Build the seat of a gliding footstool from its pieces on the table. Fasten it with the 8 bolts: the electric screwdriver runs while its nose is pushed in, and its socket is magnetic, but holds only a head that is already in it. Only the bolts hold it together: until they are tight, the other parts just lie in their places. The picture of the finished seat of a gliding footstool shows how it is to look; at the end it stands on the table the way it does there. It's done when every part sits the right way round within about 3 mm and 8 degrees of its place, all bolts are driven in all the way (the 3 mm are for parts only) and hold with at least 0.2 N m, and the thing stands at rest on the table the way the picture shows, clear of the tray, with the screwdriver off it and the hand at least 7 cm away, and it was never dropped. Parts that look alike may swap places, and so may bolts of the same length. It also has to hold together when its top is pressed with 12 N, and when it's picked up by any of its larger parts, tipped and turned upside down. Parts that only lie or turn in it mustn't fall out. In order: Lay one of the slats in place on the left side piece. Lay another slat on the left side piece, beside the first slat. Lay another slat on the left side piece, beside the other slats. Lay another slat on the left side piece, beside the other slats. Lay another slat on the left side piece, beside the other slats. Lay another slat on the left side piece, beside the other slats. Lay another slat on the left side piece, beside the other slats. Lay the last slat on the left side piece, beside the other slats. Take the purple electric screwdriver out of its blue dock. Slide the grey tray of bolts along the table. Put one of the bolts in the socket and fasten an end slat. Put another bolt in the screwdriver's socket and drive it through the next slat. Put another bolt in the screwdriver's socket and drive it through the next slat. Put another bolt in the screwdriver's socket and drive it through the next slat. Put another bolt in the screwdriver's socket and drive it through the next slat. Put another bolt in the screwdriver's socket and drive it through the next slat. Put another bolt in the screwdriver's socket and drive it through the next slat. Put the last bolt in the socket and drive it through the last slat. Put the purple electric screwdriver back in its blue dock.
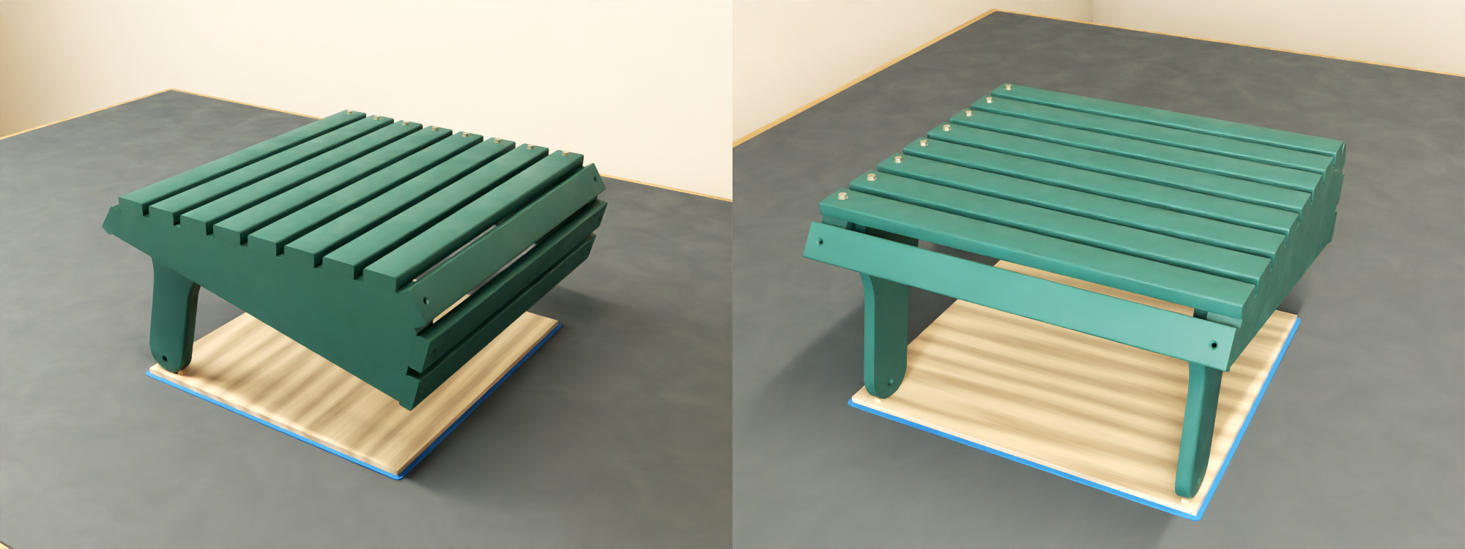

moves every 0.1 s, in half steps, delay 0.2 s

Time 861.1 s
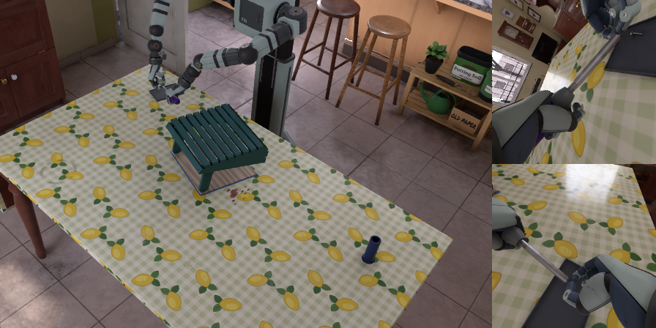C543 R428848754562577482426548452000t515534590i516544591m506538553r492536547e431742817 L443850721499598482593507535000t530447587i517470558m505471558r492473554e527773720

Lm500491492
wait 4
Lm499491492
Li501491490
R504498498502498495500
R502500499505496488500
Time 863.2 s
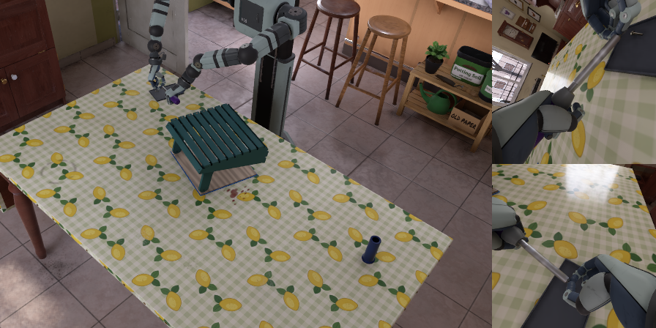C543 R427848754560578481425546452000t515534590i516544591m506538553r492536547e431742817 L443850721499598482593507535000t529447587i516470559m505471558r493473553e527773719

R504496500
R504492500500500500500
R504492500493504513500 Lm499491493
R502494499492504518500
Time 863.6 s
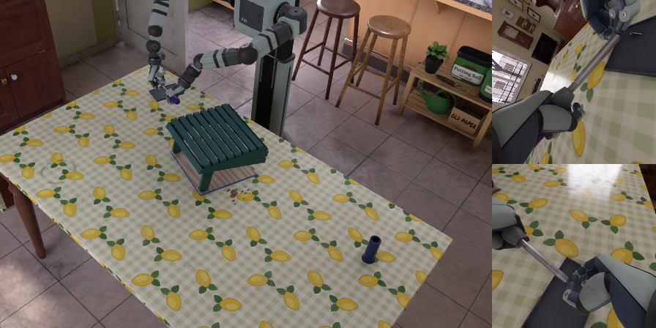C543 R428848754564575484429551452000t515534590i516544591m506538553r492536547e431743816 L443850721499598482593507535000t529447587i516470558m505471558r493473553e527773720

R501498497497500504500
R499504498508496485500
R500506500508496485500 Lr499491490
R503504501500500500500
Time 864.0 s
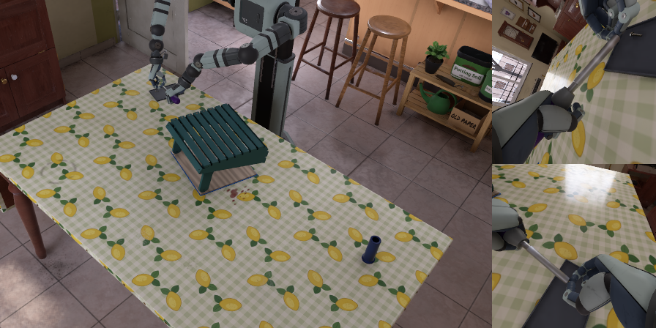C543 R428847754561577481426546452000t515534590i516544591m506538553r492536547e431741817 L443850721499598482593507535000t529447587i516470559m504471558r493473553e527773720

R505498504502500499500
R503496505509496484500 Li502492489
R501500502513492470500
R500504500516490466500
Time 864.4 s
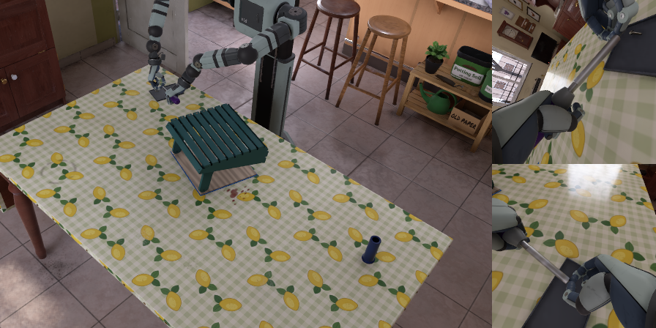C543 R428848754565574485429552452000t515534590i516544591m506538553r492536547e431743816 L443850721500598481593507535000t529447587i516470559m504471558r492473553e527773720

R500502500512492475500 Lm500491492
R503498501
R505496502498502508500
R506496503490508524500
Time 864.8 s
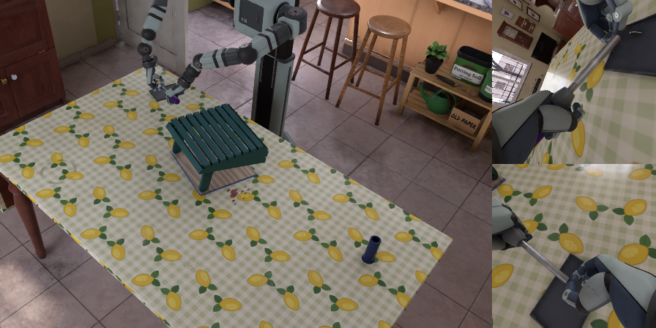C543 R427848754579561495444569454000t516534590i516544591m506538553r492536547e431748812 L442850721500598481593507535000t530447587i517470559m504471558r492473553e527773720

R504496503486510533500
R504496503484510534500
R504496503482510535500
R504496503482510535500 Li501492490m501491492
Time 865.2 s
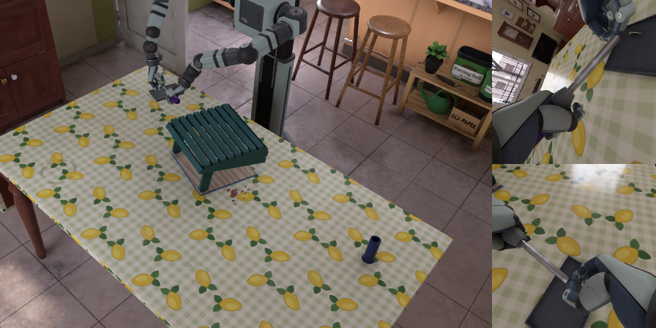C543 R428848754568572486432555452000t516534590i516544591m506538553r492536547e431744815 L443850721499598481593507535000t530447587i517470559m504471558r492473553e527773720

R505496502484510534500
R505496502484510534500
R505498502488506525500
R503496501 Lr499491490
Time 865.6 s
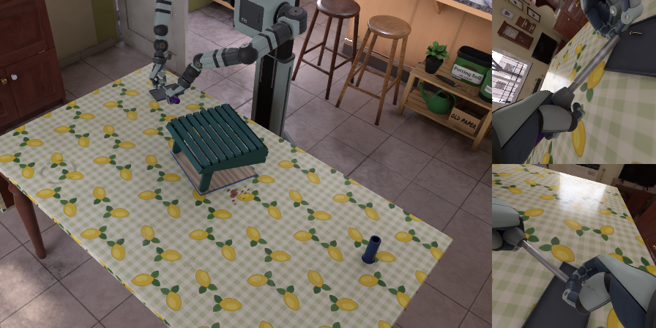C543 R427848754547584473418531453000t516534590i516544591m506538553r492536547e430741818 L443850721499598481593507535000t530447587i517470559m505471558r492473554e527773720

R502498499503498494500 Lm499491492
R500498500511494478500
R500498500515492469500 Li501492489
R500498500516490466500
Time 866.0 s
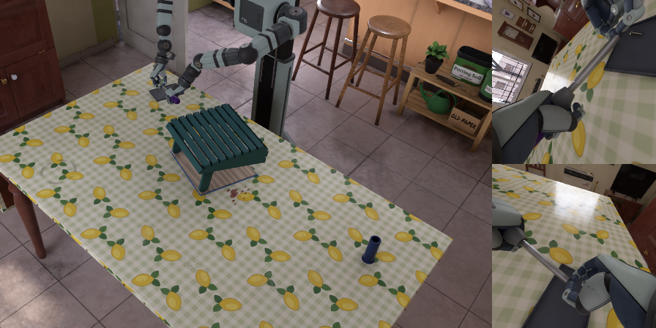C543 R427848754544585471416527453000t516534590i516544591m506538553r492536547e430741818 L443850721499598481593507535000t530447587i517470559m505471558r492473554e527773720

R502500499512492475500
R503500501t500512494
hold
hold
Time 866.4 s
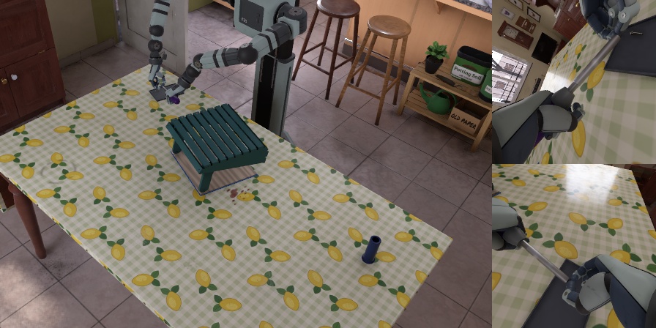C543 R427848754562577482427548452000t516534590i516544591m506538553r492536547e431742816 L442850721499598481593507535000t530447587i517470559m504471558r492473554e527773720

hold
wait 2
Lm500491493
hold
hold
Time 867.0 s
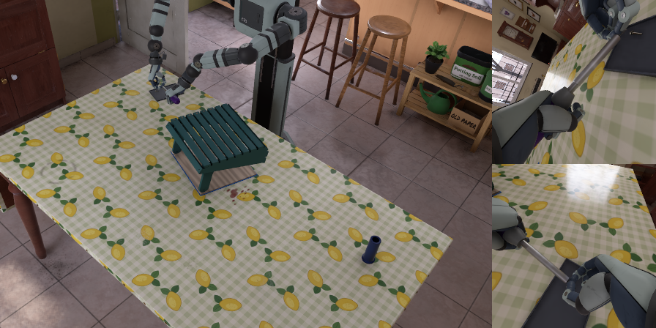C543 R428848754562577482427547452000t516534590i516544591m506538553r492536547e431742816 L443850721499598481593507535000t530447587i517470559m505471558r492473554e527773720

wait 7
Lm500491492
hold
hold
hold
hold
hold
Rt500510495i504486487
Rt500504498i502493495
Rt500499500i500501500
hold
Rt500499500
